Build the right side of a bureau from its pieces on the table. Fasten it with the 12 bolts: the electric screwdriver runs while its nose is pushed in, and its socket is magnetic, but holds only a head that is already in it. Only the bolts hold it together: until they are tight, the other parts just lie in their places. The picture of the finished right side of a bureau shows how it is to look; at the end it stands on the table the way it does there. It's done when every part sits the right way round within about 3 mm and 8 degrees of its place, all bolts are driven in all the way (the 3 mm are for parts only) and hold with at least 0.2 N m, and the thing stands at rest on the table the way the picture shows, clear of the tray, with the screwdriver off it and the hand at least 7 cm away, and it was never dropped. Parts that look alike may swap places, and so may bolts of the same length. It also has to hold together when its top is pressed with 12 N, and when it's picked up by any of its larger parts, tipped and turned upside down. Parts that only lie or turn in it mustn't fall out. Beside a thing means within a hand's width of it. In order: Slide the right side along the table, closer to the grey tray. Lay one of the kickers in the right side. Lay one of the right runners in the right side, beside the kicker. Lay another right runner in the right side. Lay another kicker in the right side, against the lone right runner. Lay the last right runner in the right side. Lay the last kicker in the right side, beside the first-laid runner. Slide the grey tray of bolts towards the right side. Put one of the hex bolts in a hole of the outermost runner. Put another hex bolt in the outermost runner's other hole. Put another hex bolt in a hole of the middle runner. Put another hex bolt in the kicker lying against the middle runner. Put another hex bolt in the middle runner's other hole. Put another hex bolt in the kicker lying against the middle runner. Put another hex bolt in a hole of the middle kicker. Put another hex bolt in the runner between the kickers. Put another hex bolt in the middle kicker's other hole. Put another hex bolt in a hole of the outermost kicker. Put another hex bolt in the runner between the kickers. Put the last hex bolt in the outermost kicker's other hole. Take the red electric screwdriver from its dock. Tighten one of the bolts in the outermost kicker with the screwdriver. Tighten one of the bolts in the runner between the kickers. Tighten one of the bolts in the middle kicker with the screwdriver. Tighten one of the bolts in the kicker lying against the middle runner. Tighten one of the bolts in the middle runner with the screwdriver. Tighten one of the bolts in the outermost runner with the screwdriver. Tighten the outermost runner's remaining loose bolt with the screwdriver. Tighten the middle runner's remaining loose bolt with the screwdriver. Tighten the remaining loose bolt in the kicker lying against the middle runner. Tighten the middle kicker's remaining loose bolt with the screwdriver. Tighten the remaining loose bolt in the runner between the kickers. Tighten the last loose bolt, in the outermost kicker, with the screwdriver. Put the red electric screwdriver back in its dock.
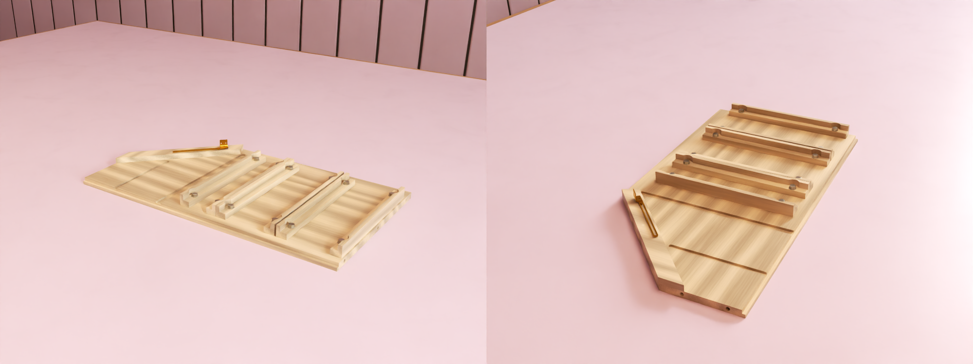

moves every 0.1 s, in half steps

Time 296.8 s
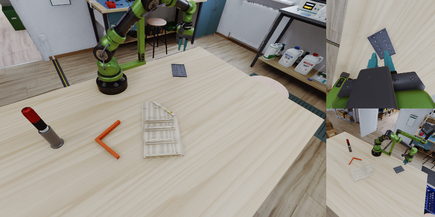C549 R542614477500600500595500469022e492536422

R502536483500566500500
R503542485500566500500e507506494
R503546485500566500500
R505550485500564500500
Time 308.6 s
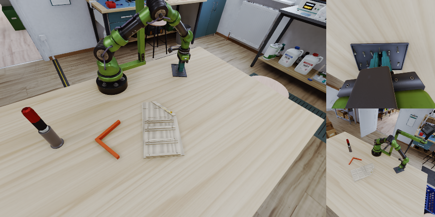C549 R545647470500600500519500402012e500545424

hold
hold
R498504500
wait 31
R498498500
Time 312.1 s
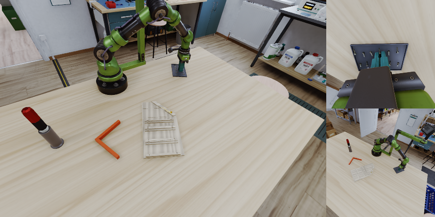C549 R545647470500600500519500402006e500545424

R498482500
R500464492500500502500
R502456473498496507500
R502456448496490511500
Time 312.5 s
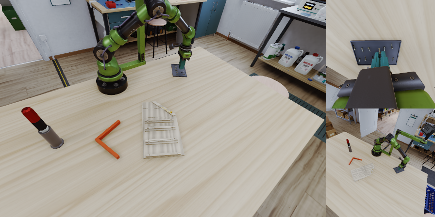C549 R545640466497600499521500402006e498542422

R504462421496484517500e494494458
R504468404493482522500
R502474397491480525500
R500478395491480523500
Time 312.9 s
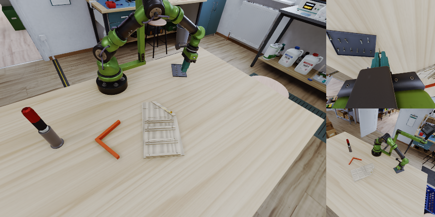C549 R545633445482598493535500406006e497541414

R499482393491482521500
R499484393491482521500
R497486392491482521500
R493488393488482519500
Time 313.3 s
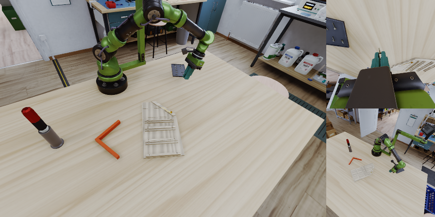C549 R545630425470594485545500411006e497542409

R491488393488482519500
R487490392488482519500
R484490391488482517500
R483492393488482517500
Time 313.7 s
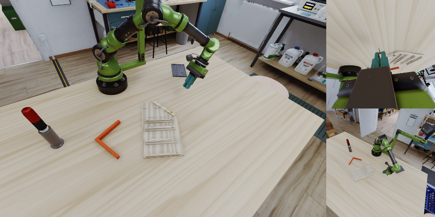C549 R542627399460587471558500419006e496543405

R479492394488482517500e497504478
R475494395485482516500
R473496393485482516500
R473498395485482516500
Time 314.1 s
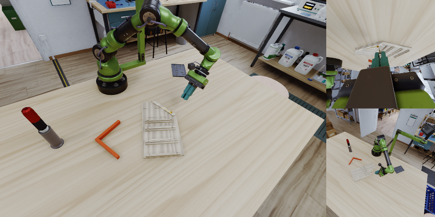C549 R537626375454578457569500427006e495544401

R469498396485482514500
R465500397483482514500
R461500398483482514500
R459502399483482514500
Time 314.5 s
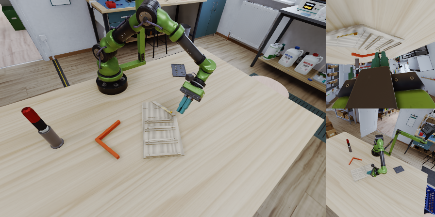C549 R529626353453567442578500437006e493543397

R458504401481480515500e488500476
R454506404480480513500
R453508406479480513500
R451510407479480513500
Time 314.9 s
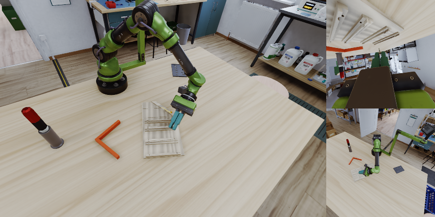C549 R519628332457552426586500449006e491544392

R450514409478478511500
R449518414476478512500
R449522417476480510500e501522471
R459524432480482509500
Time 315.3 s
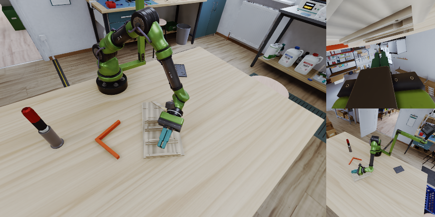C549 R508632313465535413593500463006e491547387

R473524455487488505500
R487518479494494501500
R496510493
hold
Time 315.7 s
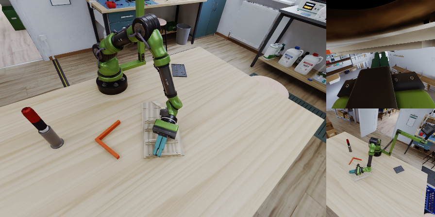C549 R505635309469530410594500467006e492550384

hold
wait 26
R498500500
R488500503
R475502506
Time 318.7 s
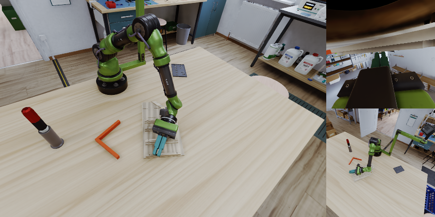C549 R504635309469530410594500467006e492550384

R467504510
R467506510
R477510508
R488514503
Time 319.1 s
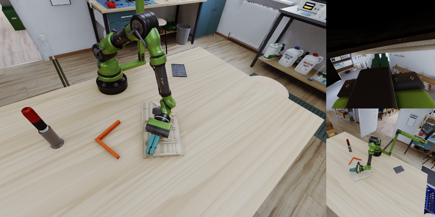C549 R498637311469530410594499467006e491549384

R496514501
R500508500
R500506502
R500506502
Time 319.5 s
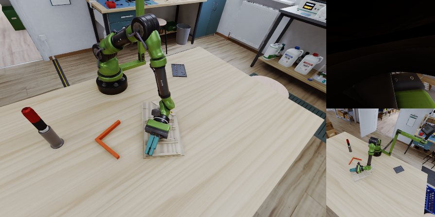C549 R497638311468530410594499467006e491550383

R500508500
R500510500
hold
hold
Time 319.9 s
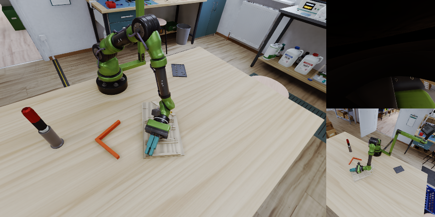C549 R497638311468529410594499467006e492551383

hold
hold
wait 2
R500510500
R502506500
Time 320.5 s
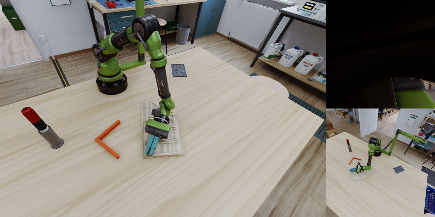C549 R498638311468529410594499467006e492551383

R502504500
hold
R500502502
hold
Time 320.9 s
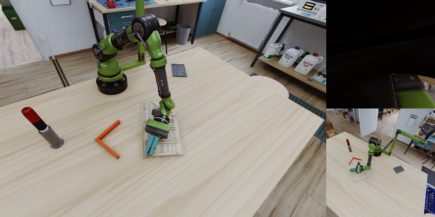C549 R498638311469530410594500467006e492550383

R498502500
R500502498
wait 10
R500498500
hold
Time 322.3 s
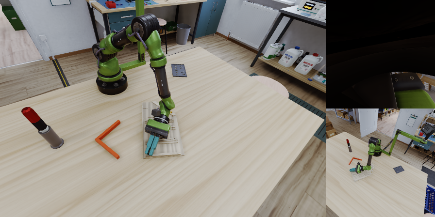C549 R498638311469530410594500467006e491550383

R500498500
hold
R500500502
R500502502
R500504500
hold
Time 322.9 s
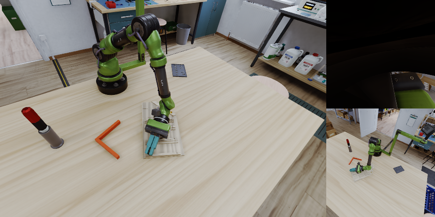C549 R498639311469530410594500467006e491550383

hold
hold
hold
hold
hold
hold
R500502500
hold
hold
R500502502
hold
R498504500
hold
R498502499
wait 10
R500500500
R498498500
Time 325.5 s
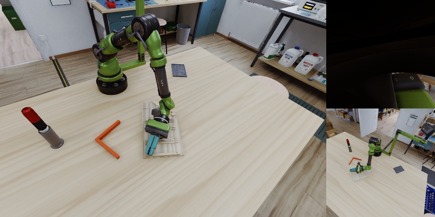C549 R498639311469530410594500467006e491550384

R498498499
hold
R500500498
R500502500
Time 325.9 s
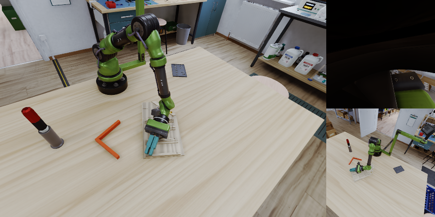C549 R497638311469530410594500467006e491550383

R500504500
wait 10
R500502502
hold
R498502500
hold
R500502498
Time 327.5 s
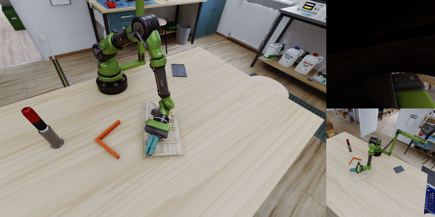C549 R497638311469530410594499467006e491550384

hold
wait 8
R500500500
R500498500
R502498500
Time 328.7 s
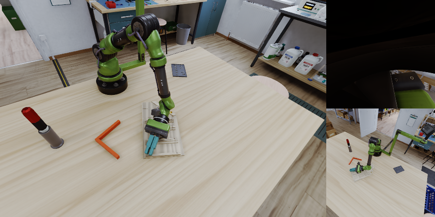C549 R497638311469530410594500467006e491550384

R504498501
R504500501
R502502500
hold
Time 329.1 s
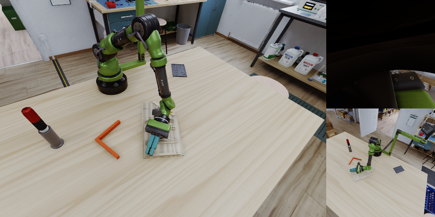C549 R498638311469530410594500467006e492550384

R498502500
R498502500
R500502500
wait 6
R500502500
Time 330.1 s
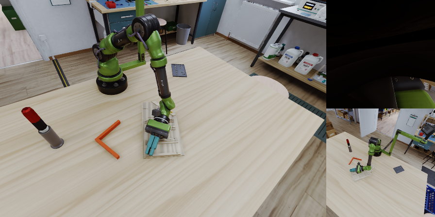C549 R498639311469530410594500467006e492550384

hold
R500502500
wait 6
R500500500500500500515
R500500500500500500505
hold
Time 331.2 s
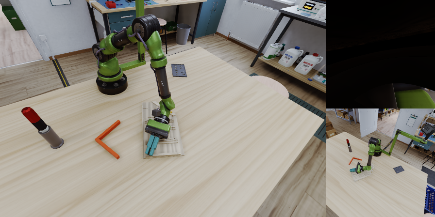C549 R498639311469530410594500467006e492551383

hold
hold
hold
R498496500500500500506
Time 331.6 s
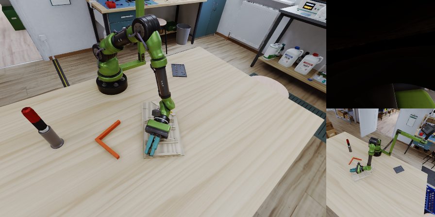C549 R498639311469530410594500467011e492551383

R496490501
R496484501500500500511
R498484500
R498488500
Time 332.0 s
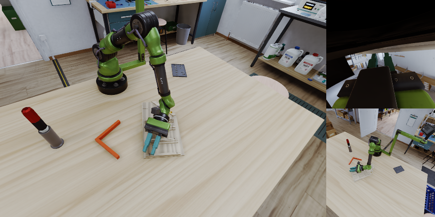C549 R497636311469530410594500467022e491548384

hold
hold
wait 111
R506494509504500499500e489490498
R515486519512500497500
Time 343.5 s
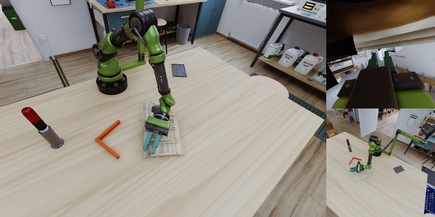C549 R498635313469533411594500467022e489547384

R528480539523500492500
R543476560536500487500
R553476574543502483500
R556480581545504483500
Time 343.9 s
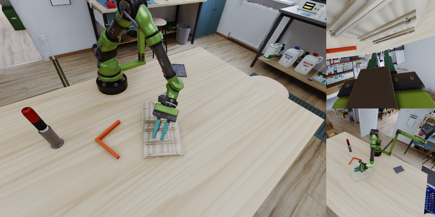C549 R507630326473558423594499466022e481536389

R557484585545508483500
R558488589545510481500
R557492591545514481500
R554496596542518480500
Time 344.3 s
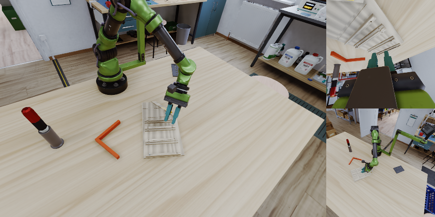C549 R518627343477580445592499460022e475531392

R550498597540522480500e489498490
R548502599540524478500
R544504600538524479500
R543504603534524478500
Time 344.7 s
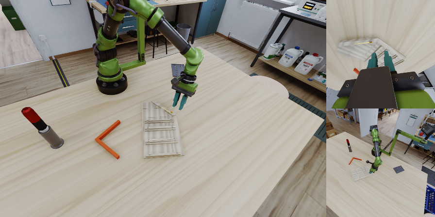C549 R530627367485596477582499443022e473531391

R539504604530524478500
R535504603528524479500
R532506601523524482500
R528506600517522486500
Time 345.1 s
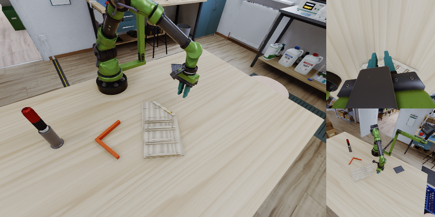C549 R536628387496600495572499431022e473530392

R524506599510522491500
R521504598505522495500
R519506598501522498500
R517506597502522500500
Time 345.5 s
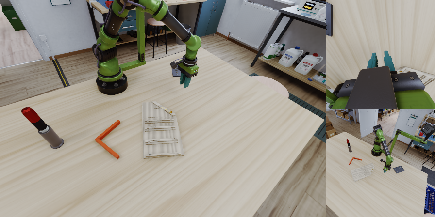C549 R542629411500600500558500419022e477530398

R515508597502522500500
R511508598500522500500
R509512597500522500500
R507516597500524500500
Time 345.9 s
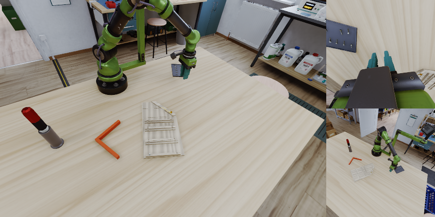C549 R544632432500600500543500410022e483531406

R507520597502524500500
R504522596502524500500
R503524590500524500500
R502526586500522500500
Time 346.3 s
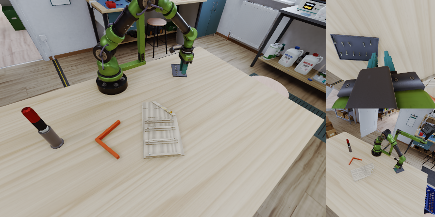C549 R545637452500600500527500404022e490535416

R503526563502516500500
R502526533502510500500
R501518512
hold
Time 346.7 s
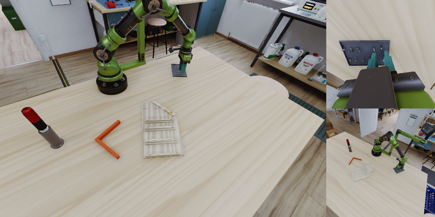C549 R545641459500600501520501402022e494538421

hold
hold
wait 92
R501504498500500500491
R503514495
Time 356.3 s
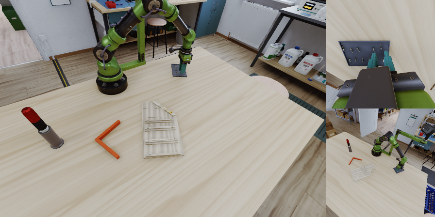C549 R545642459500600501520501402022e495539421

R505522495500500500490
R503520495
R501516498
R500514500
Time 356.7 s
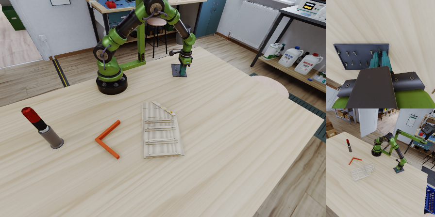C549 R546646458500600501520501402012e496541421

R500510500
R500508500
R500506500
hold
R500504500500500500488
hold
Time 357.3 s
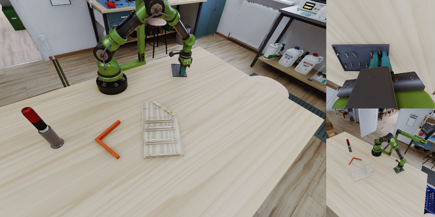C549 R546647458500600501520501402013e497541421

hold
hold
R499504504
hold
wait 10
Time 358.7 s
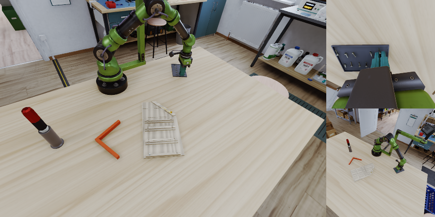C549 R546647458500600500520500402006e497541421

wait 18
R499494502e501500494
R499478502
R501462487499496502500
R506454466498490507500
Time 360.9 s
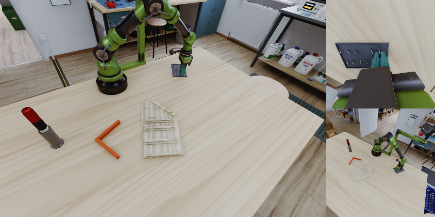C549 R546644458500600500521501402006e496540420

R508456440495482514500
R511462417493474520500
R514470402491470525500
R515474398490470525500
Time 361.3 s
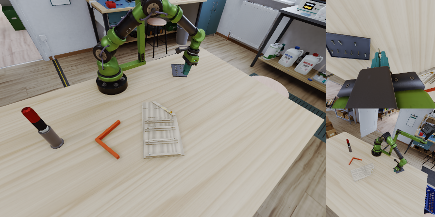C549 R548634440486599494538500408006e495540414

R512476396487468522500
R509482393487468522500
R505486392487468522500
R505488392484468520500
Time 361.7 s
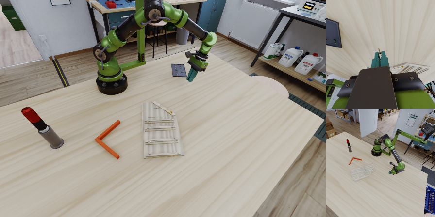C549 R550630420475595483556500417006e498543410

R503488392482468519500
R501488393482468519500
R498492389481468517500
R496492388479468517500
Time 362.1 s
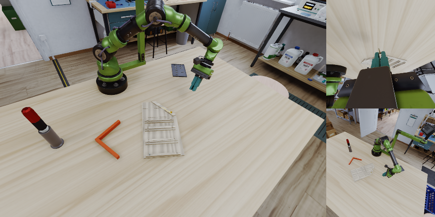C549 R551628394468587462576500435006e499545408

R494494388477468516500
R491494391477468514500
R486496390476466512500e489492478
R484496391476466512500
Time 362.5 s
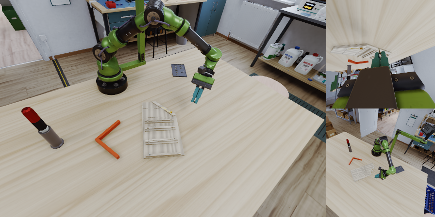C549 R549627369471575440590499456006e498545405

R483498393474466510500
R479500396473466508500
R477504396473466506500
R476508399470464505500
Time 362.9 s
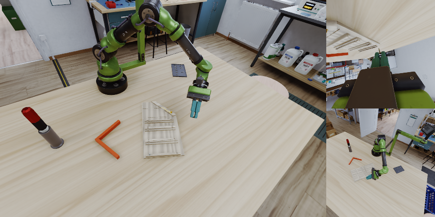C549 R544627346484559421598500480006e495543401

R474512399470464503500
R473516404471464501500e492504473
R472520408471464499500
R471526414473466498500
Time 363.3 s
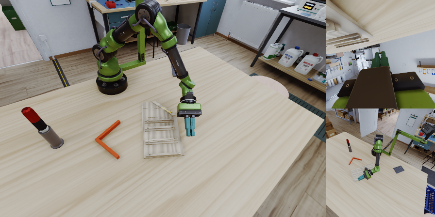C549 R538630325507540409600499507006e493544396

R479526437479474499500
R487526464489484498500
R494518485495492497500
R497506495498498499500
